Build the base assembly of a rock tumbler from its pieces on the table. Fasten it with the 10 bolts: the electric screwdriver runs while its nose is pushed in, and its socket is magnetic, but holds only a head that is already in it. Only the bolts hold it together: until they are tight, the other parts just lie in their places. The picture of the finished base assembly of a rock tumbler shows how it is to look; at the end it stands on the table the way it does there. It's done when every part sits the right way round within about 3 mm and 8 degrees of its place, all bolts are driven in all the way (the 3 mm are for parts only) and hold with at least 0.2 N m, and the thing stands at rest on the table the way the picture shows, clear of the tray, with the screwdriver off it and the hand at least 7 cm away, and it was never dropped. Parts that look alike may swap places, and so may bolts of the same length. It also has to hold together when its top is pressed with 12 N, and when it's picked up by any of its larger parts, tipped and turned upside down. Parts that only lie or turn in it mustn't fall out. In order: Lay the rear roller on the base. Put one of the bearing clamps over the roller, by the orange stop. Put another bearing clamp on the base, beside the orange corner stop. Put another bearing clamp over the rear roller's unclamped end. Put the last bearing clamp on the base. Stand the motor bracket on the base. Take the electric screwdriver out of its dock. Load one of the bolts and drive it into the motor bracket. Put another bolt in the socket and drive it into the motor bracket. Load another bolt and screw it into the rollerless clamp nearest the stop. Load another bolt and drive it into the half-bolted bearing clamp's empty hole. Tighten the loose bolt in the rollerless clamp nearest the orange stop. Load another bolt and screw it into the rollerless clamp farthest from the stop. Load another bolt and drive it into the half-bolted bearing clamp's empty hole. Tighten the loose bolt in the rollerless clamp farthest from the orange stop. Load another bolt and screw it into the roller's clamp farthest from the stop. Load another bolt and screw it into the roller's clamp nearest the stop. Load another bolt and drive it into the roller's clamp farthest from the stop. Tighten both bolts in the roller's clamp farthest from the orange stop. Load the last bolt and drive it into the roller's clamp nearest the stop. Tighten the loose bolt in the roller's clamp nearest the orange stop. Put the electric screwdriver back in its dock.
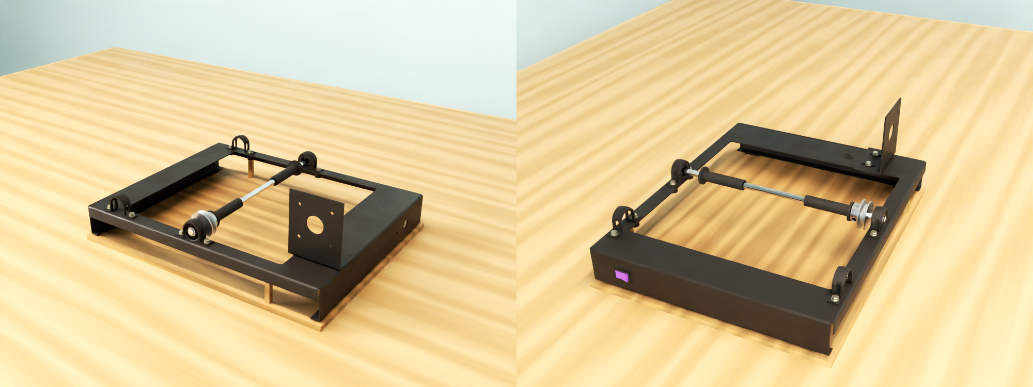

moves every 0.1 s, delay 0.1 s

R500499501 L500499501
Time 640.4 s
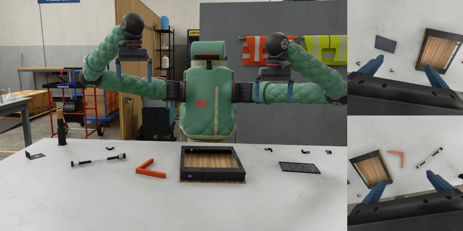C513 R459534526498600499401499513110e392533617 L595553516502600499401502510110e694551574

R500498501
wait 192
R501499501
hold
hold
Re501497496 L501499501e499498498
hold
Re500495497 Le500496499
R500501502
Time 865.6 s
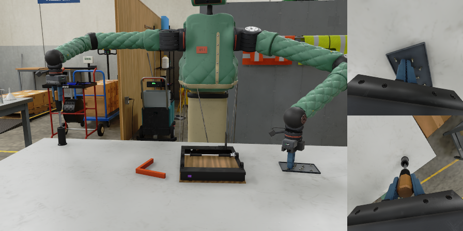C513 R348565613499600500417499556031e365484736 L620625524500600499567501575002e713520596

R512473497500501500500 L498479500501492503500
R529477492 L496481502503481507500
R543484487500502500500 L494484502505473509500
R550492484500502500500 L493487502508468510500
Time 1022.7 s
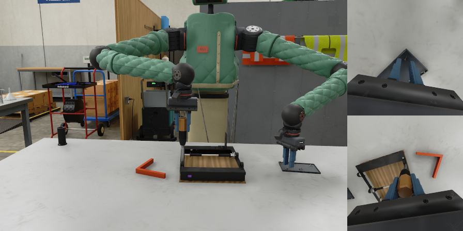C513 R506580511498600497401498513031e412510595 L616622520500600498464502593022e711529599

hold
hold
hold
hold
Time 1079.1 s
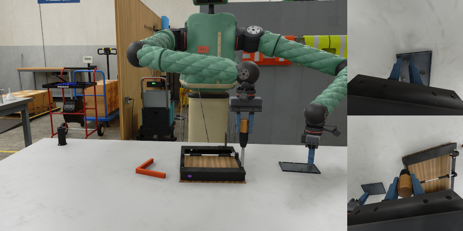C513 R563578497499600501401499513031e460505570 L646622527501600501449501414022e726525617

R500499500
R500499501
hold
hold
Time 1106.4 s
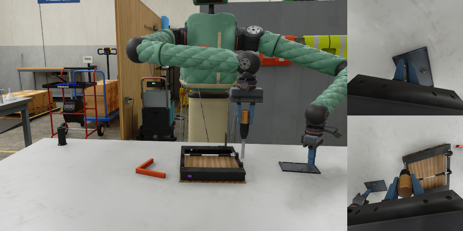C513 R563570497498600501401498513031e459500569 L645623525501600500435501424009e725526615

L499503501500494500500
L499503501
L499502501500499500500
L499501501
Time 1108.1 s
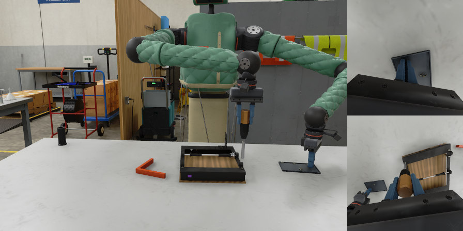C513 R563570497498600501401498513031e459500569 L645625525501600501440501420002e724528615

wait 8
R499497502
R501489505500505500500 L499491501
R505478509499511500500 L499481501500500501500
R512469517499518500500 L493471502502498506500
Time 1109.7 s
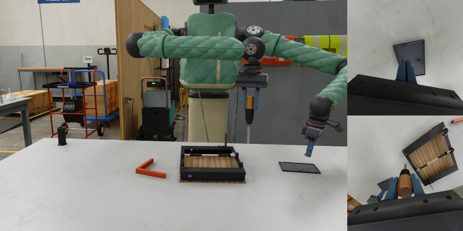C513 R573557509498600500414499551031e460495568 L638610526478597510445496417002e727524618

R528497536500524500500 L449478500515494532500e484522488
R522500530500520500500 L444486501516495532500
R517501526499516500500 L441489500517495531500
R512502519499512500500 L444492500516495529500
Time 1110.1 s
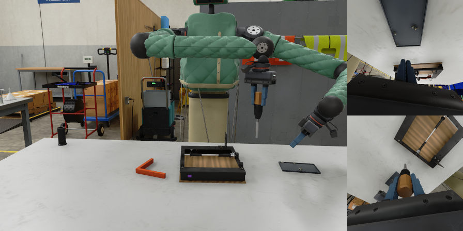C513 R584557522498600500435499576031e465496567 L616602526438573527454494411002e720535614

R509502514500509500500 L447492500516496528500
R505501508 L456494500514497525500e468539488
L463497500512498521500
L473499500509498515500
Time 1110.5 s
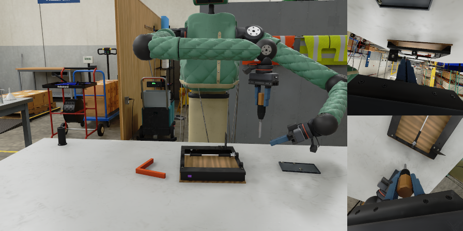C513 R588558526498600500443499582031e467498567 L596600527415538536461499408002e709550611

L482501501506499510500
L491500502503499505500
L496499502
hold
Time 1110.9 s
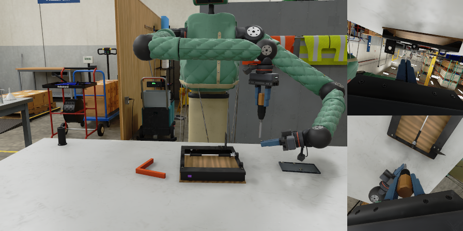C513 R588558526498600500443499582031e467498567 L589601527410524537462502408002e705555611

hold
L500499501500500500500
hold
hold
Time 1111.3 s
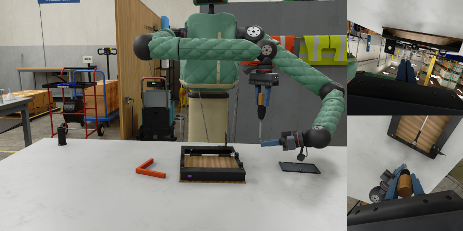C513 R588558526498600500443499582031e467498567 L589601527410524537462502408002e705555611

L499498501
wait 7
R500498502
R502501503
R504503503
R504504503
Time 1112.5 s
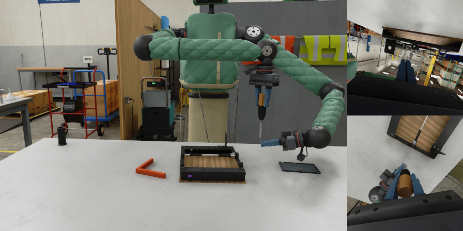C513 R589560527498600500443499582031e468498567 L589601527410524537462502408002e705555611

R502502502
R500500502 L499498501
hold
hold
hold
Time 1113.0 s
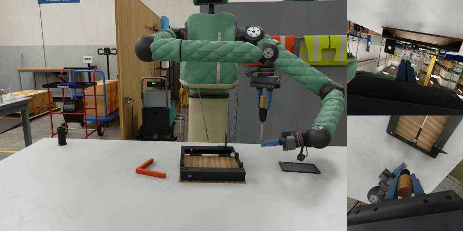C513 R590561527498600500443499582031e469499566 L589601527410524537462502408002e705555611

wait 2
R499499501
R500499501
R501499501
R501499501
R499500503
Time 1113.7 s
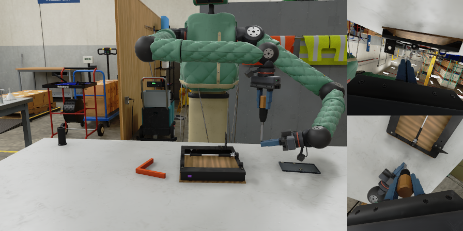C513 R591561527498600500443499582031e469499566 L589601527410524537462502408002e705555611

R498500504
R497500503
R496500501
R497499500500501500500
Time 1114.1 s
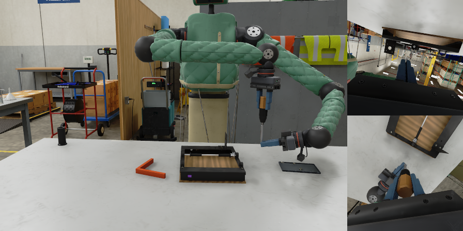C513 R590562527498600500443499582031e468500567 L589601527410524537462502408002e705555611

R498499499
R500499499
hold
R501499501
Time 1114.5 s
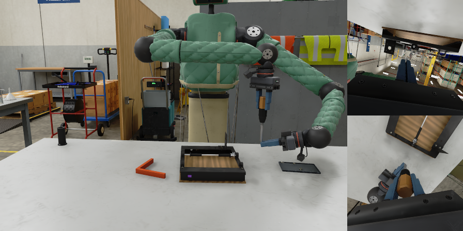C513 R590562527498600501443498582031e469500567 L589601527410524537462502407002e705555611

R501499502
R500499503
R499499503
R498499502
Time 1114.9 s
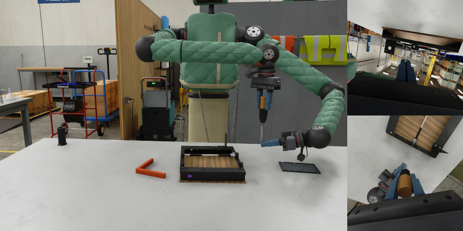C513 R590562527497600500443498582031e469499566 L589601527410524537462502408002e705555611

R498499501
R498499500
hold
R499499500
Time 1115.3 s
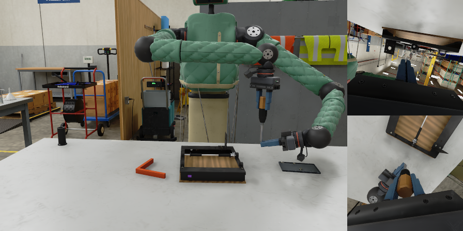C513 R590562527498600500443499582031e469500567 L589601527410524537462502408002e705555611

R500499500
R500499501
R500499502
hold
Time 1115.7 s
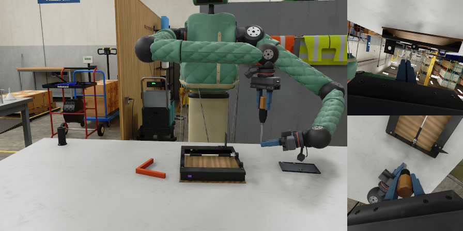C513 R590562527498600501443498582031e469500566 L589601527410524537462502407002e705555611

hold
hold
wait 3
Re505500499
R499498502499496499500
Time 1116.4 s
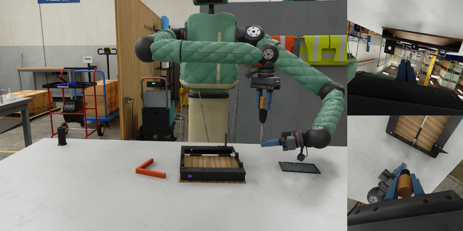C513 R590562527498600500443498582031e469499566 L589601527410524537462502408002e705555611

R499498502499489500500
R499498502500480500500
R499499501500471500500
R499498501500465500500
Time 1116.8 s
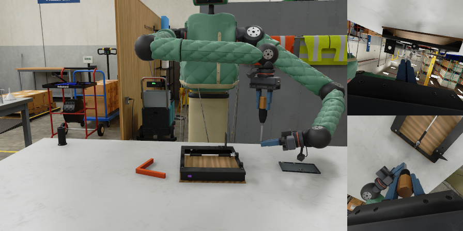C513 R590562527498600499423499564031e469498566 L589601527410524537462502408002e705555611

R499498501500462500500
R499499501500462500500
R500499501500462500500
R500499501500461500500
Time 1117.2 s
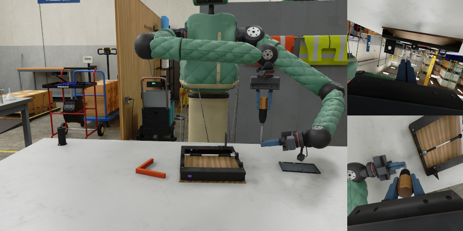C513 R589563528499600498401499514031e469496566 L589601527410524537462502407001e705555611

R500499501500462500500
R499498502500463500500
R499498502500462500500
R499499502500462500500
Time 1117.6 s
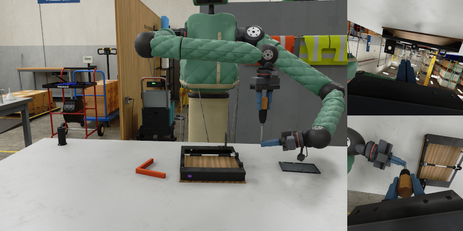C513 R589563528499600498409498458031e469494566 L589601527410524537462502408001e705555611

R500499501500470501500
R500499502500483501500
hold
hold
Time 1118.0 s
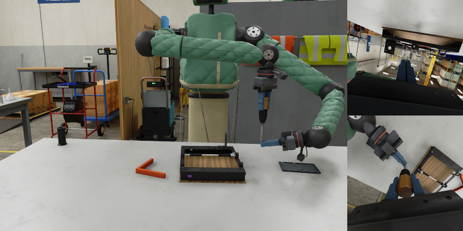C513 R589563528499600497424498435031e469494566 L589601527410524537462502408001e705555611

R498498501
L499498501500500500519
hold
hold
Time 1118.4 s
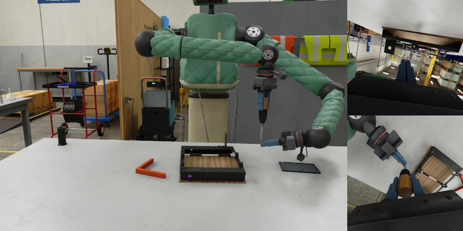C513 R589563528499600498424498435031e469494566 L589601527410524537462502408005e705555611

hold
hold
hold
hold
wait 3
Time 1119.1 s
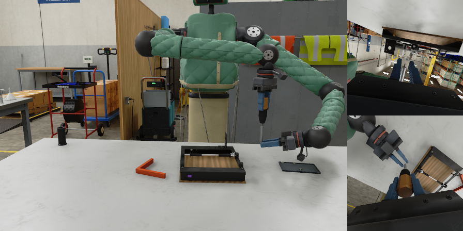C513 R589563528499600498424498435031e469494566 L589601527410524537462502408020e705555611

hold
hold
hold
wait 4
R499493501 L504497500
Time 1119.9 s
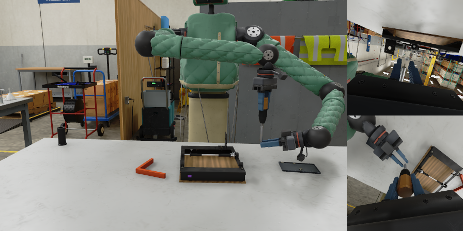C513 R589563528499600498424498435031e469494566 L589601527410524537462502408020e705555611

R497484500500502499500 L513495497
R490480494500507499500 L520493495495501498500
R476483483499517500500 L524492496486503495500
R466490476499524500500 L525494498478506491504
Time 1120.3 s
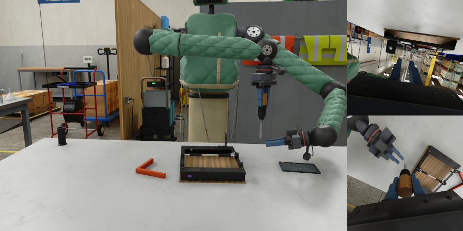C513 R584557524499600497417498445031e465491566 L597599524412530537460494408020e709551612

R464498474499526499500 L525499499473509489500
R468504477499524499500 L526502499470512487500e510479496
R475509481499521500500 L527504500471514486500
R481512486499519500500 L527505500472516486500
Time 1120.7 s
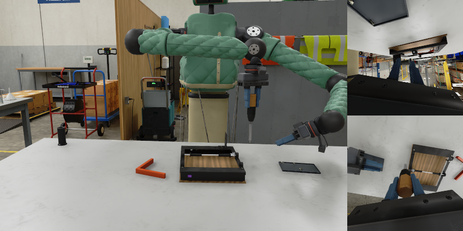C513 R571559514499600496403498477031e457492569 L608600523425558531443467425024e716542613

R484516490499517500500 L526509501473517485500
R486518491500516500500 L523511500475519485500
R487519491500516500500 L521514500476521484503
R488518492499514499500 L518517500478521484500
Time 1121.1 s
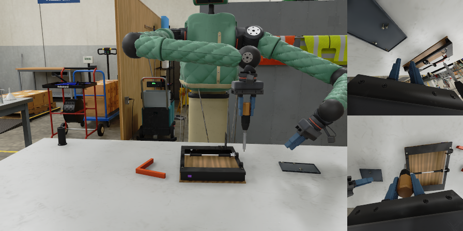C513 R566567509498600497400498502031e454497570 L619605522448582522418459460024e719536614

R490515495499510499500 L517519500480522483500
R493508497500507500500 L516520499482523483495
R497502499 L514522500484524482500e492499488
L514522499486524482500
